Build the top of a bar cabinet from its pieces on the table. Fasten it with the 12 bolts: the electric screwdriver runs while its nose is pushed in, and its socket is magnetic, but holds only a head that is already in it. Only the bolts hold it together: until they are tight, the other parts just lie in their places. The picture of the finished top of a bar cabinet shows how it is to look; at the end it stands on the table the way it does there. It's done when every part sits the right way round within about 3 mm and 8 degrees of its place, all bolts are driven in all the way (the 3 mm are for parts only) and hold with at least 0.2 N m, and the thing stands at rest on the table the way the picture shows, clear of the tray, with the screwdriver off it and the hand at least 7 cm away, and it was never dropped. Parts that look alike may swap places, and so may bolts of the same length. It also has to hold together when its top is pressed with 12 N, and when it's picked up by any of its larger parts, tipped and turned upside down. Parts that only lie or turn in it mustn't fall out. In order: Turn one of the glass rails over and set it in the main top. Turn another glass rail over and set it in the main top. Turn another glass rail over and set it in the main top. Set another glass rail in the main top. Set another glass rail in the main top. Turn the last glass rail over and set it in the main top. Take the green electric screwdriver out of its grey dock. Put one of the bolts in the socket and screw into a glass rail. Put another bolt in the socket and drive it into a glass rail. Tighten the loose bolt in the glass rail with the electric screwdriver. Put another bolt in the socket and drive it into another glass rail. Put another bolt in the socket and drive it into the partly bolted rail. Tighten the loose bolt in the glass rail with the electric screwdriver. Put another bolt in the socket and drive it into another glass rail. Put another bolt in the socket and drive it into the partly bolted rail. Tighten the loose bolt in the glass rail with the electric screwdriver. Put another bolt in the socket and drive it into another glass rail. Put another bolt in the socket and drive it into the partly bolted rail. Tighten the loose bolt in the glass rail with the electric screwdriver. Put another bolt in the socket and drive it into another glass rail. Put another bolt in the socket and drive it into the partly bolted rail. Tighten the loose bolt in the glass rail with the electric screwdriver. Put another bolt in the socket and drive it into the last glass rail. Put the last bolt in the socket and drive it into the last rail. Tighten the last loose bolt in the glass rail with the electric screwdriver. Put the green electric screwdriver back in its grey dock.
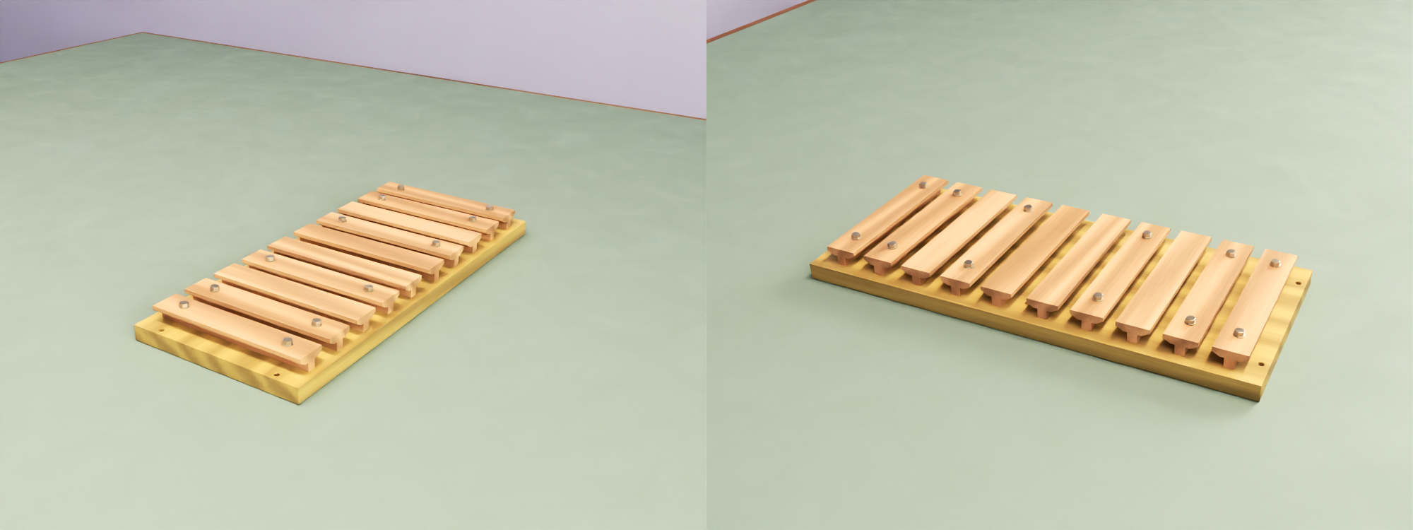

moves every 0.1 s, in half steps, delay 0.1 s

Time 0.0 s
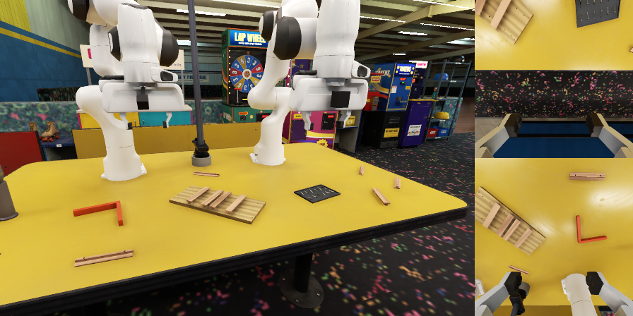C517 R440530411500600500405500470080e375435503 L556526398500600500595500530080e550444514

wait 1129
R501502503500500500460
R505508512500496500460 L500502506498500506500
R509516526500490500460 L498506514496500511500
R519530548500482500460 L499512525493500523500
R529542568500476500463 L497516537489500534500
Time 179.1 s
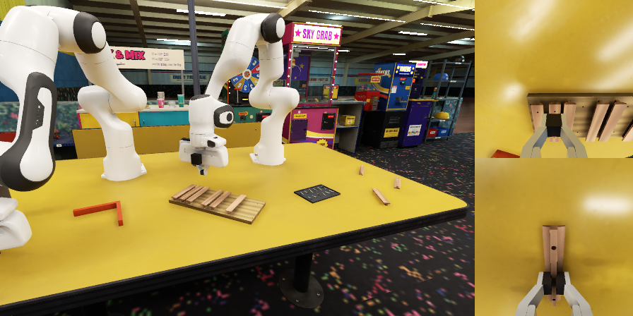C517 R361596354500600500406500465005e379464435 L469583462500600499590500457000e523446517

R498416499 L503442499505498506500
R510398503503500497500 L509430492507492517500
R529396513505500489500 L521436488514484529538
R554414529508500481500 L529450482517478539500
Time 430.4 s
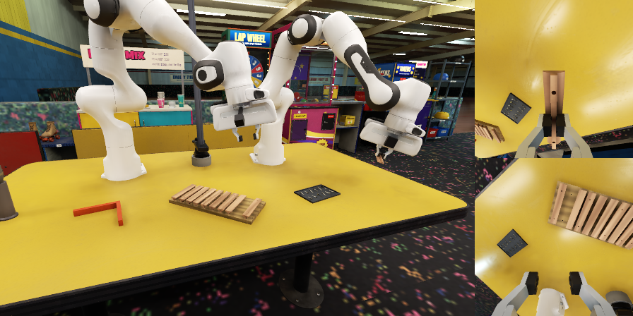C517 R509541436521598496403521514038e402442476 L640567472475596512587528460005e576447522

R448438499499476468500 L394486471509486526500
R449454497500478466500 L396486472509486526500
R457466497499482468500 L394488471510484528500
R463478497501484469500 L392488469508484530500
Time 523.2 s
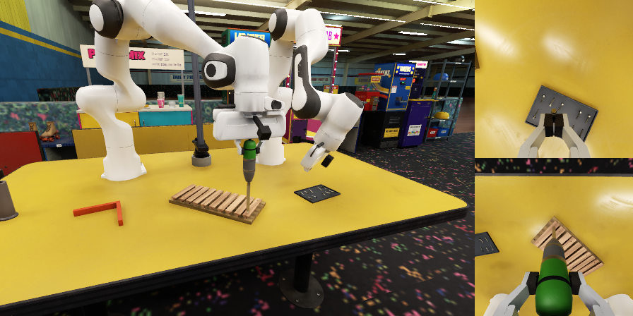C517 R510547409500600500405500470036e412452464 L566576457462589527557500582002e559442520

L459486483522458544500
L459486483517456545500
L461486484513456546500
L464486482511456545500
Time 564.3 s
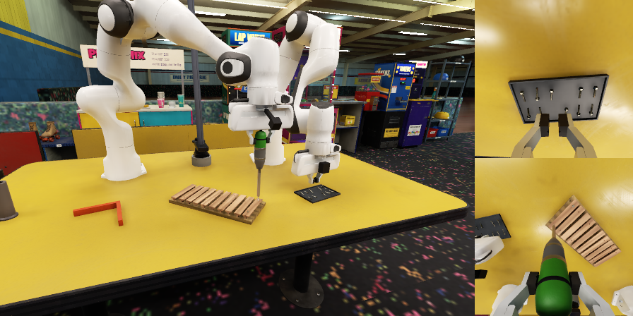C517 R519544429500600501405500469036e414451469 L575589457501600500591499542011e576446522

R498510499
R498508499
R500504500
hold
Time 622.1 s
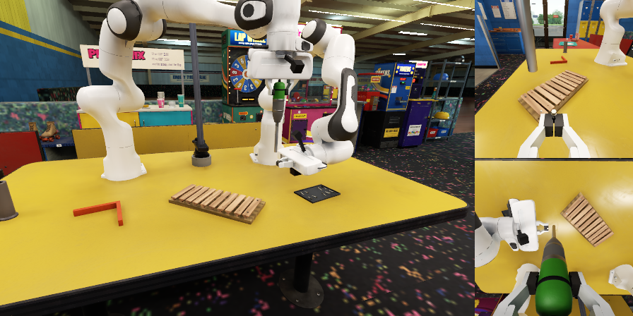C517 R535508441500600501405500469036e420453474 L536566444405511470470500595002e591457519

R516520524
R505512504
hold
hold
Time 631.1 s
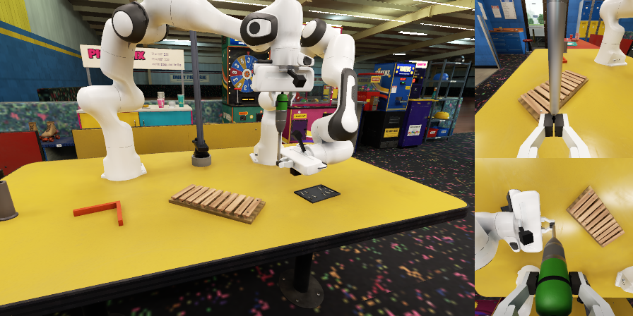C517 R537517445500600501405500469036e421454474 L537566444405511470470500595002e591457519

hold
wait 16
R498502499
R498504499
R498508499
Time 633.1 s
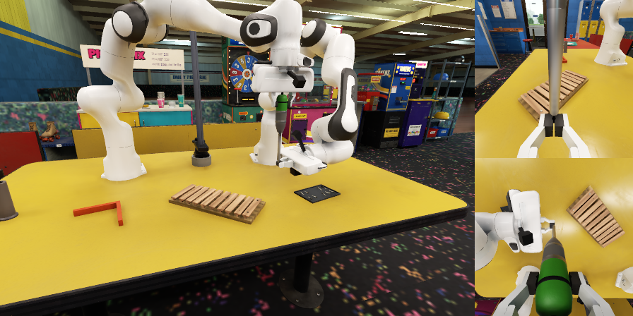C517 R537517445500600501405501469036e420453474 L537566444405512470470500595002e591457519

R498510499
R498510499
R501510498
R500510500
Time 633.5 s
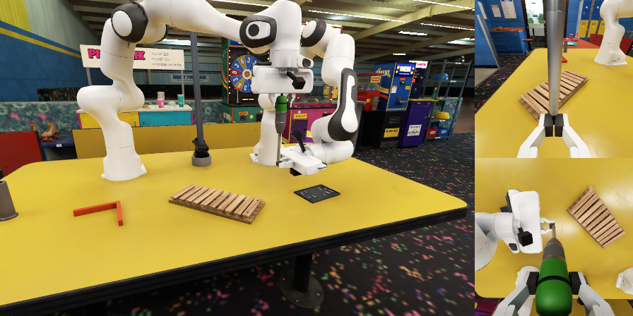C517 R537518444500600501405501469036e420453474 L537567444405512470470500595002e591457519

hold
hold
hold
hold
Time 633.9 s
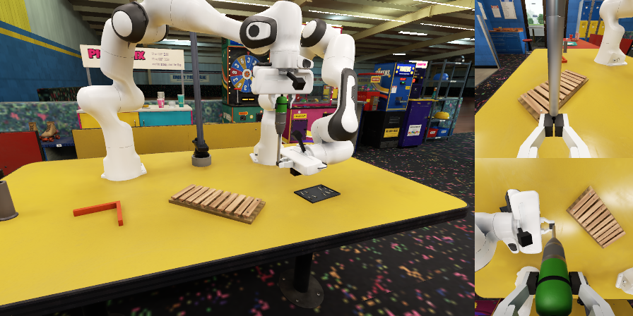C517 R537519444500600501405500469036e421453474 L537567444405511470470500595002e591457519

R500502500 L500496500500500500505
R500500500
R500500500
hold
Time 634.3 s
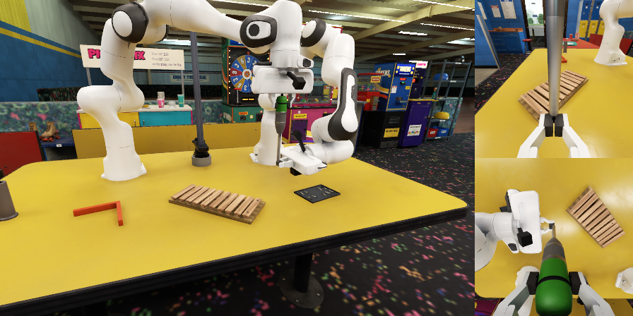C517 R537518444500600501405500469036e421453474 L537566444405512470470500595002e591457519

R500502500
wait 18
L500498500500500500515
L500500500500500500510
hold
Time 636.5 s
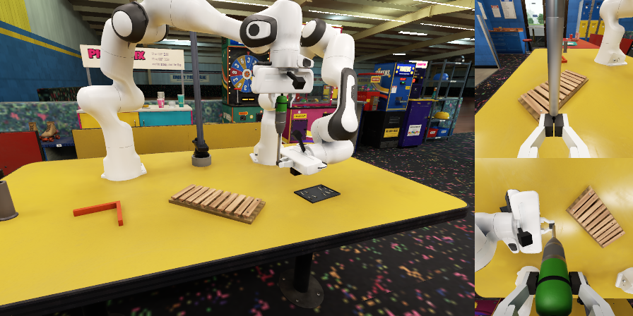C517 R537518444500600501405500469036e421453474 L537566444405512470470500595002e591457519

hold
R500496500
hold
hold
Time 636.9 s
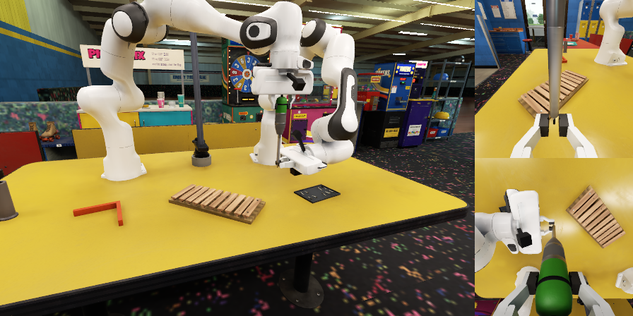C517 R537519444500600501405500469036e421453474 L536566444405512470470500595012e591457519

R500496500 L508500502
R500494500 L521500507
R500490500 L541502515501504496500
R500488500 L562504523504512489500
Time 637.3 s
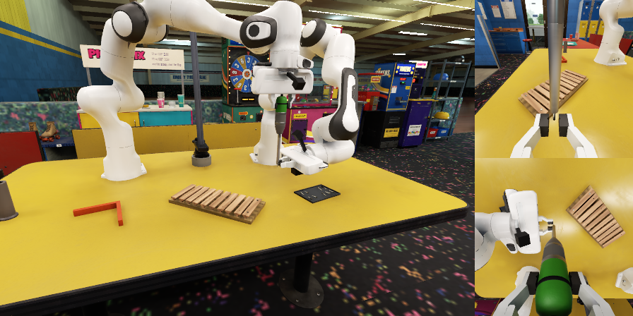C517 R537518444500600501405500469036e421453474 L539566445405512471470500595012e591456520

R501486498 L564510522505522478500
R499484497 L549516517506534466500
R490486491 L533520514505540458500
R477494478 L531520514502542454500
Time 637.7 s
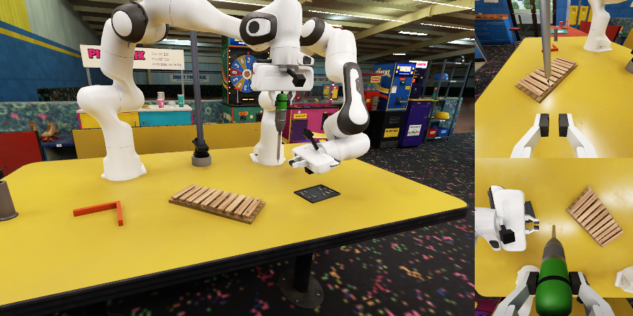C517 R536516444500600501405500469036e420453474 L551569450405530489488500599012e587453521

R465508464 L533520514500542454500
R455522457 L534518513498542453500
R450530451 L532518510493544454500
R449532449 L532518512489544455500
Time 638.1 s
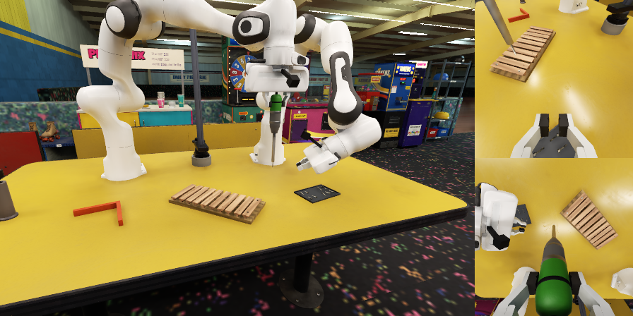C517 R530518438500600501405500469036e416450473 L557572452418556512514500599012e581450519

R447532448501502503500 L531518514486542458500
R443532449 L532516512482542457500
R442534451 L532518512479542458500
R446534452 L532514510477544459500
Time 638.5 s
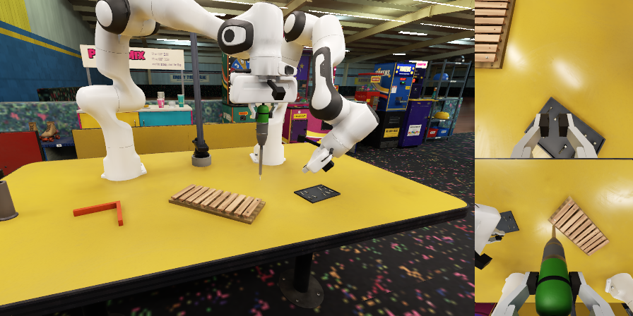C517 R518525427499600502405500470036e411448472 L564576455445579527543500590012e573447519

R447538454 L534514511474542463500
R448538452 L531512509469542463500
R456538459 L530514511466542467500
R471538472 L532516510466542468500
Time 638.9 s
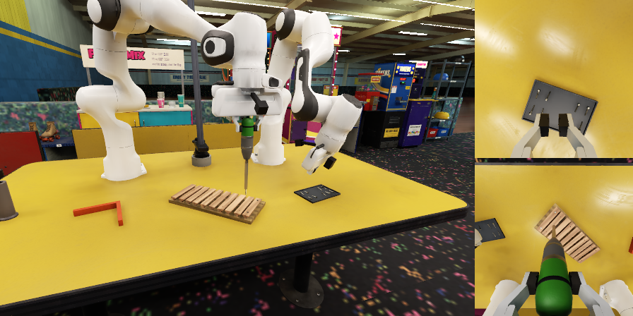C517 R506535415499600502405500470036e406446470 L572580458480596521572500570012e564442524

R485534487 L539524510468538473500
R491526495 L546532512473532479500
R495514496 L544536514481520488500
L532532512489510495500
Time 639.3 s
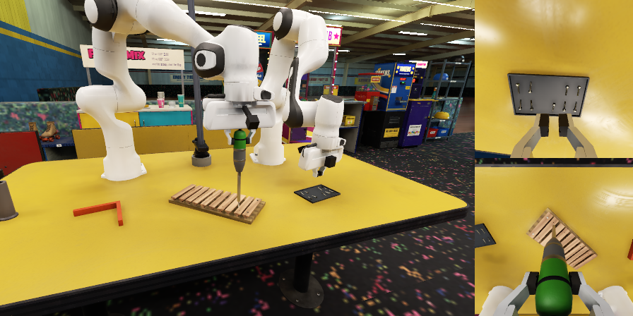C517 R503541413499600502405500470036e407447469 L580584460498600505586499551012e565442524

L519520508
L509508505
hold
hold
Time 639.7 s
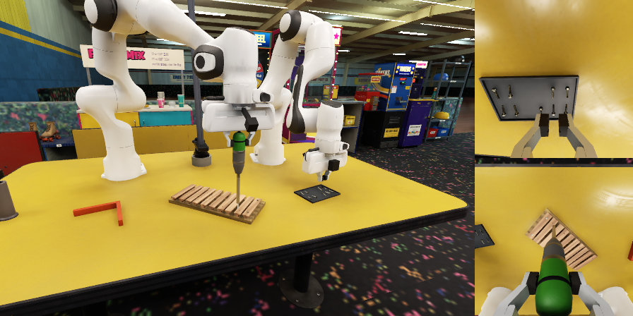C517 R502542412499600502405500470036e407447469 L585588461501600500588499547012e569444522

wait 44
R500500500
R504502499
R509506499
R509508499
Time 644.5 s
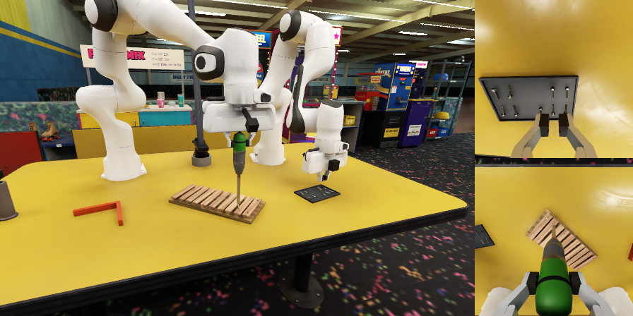C517 R503542412499600502405500470036e407447469 L585589461501600500588499547012e569444522

R503510499
hold
R500500500
hold
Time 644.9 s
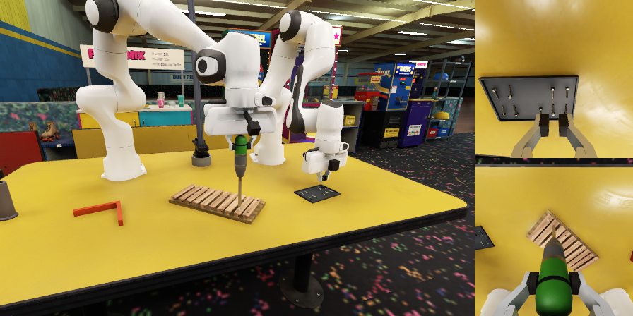C517 R504544412499600502405500470036e408448468 L585589461501600500588499547012e569444522

hold
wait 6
R500502500
R499506502
R499508502
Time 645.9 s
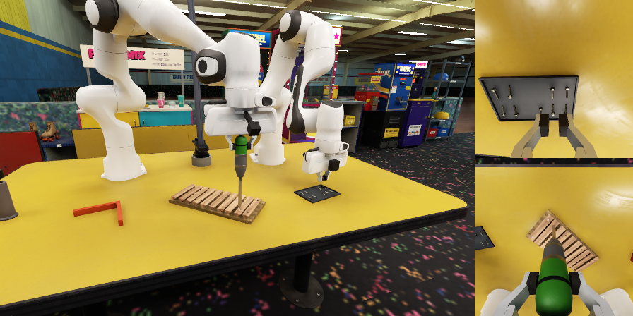C517 R504545412499600502405500470036e408448467 L585589461501600500588499547012e569444522

R499506502
R500504500
R500502500
R500500500
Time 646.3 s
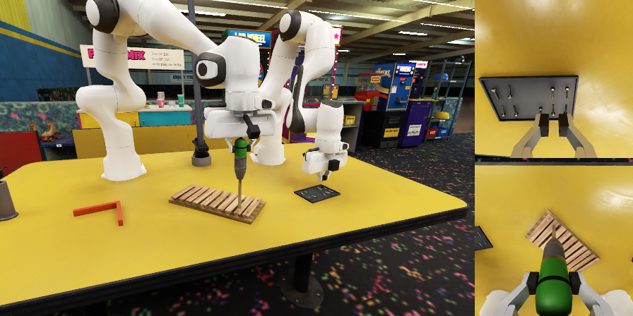C517 R504546412499600502405500470036e409449467 L585589461501600500588499547012e569444522

R500500500
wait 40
R498500499
R496500501
hold
hold
hold
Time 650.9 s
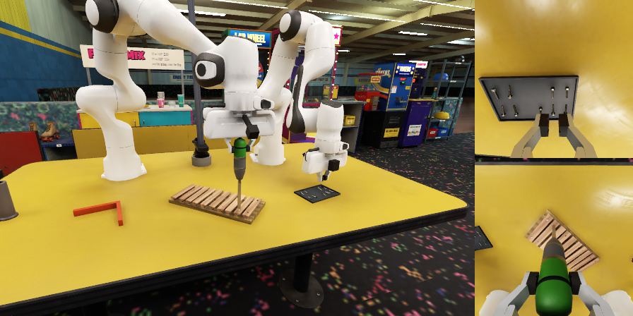C517 R503546412500600502405500470036e408448467 L585589461501600500588499547012e569444522

hold
hold
hold
hold
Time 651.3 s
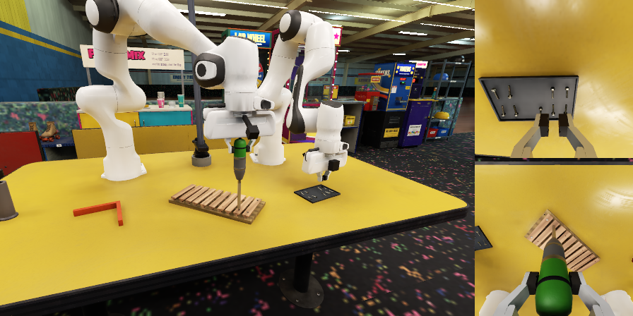C517 R503547413499600502405500470036e408448467 L585589461501600500588499547012e569444522

hold
hold
hold
hold
